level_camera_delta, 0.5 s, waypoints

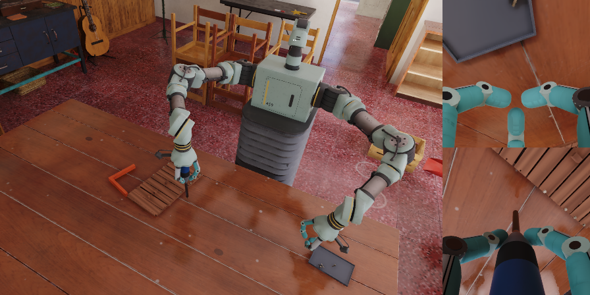R -74 826 801, 6 100 0, 46 -2 89, 21, tips 0 -19 146, 17 8 146, -17 8 146. L 394 943 622, -36 93 10, -36 -4 -93, 14, tips 0 15 132, 13 -7 133, -13 -8 132. Base. Camera 997, 5 64 77, 100 -8 0

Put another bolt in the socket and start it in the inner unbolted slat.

R440517505501470508485t499519490i470485478m528486480 L578509442516386461501t500501500i499500500m500500500 B500500500
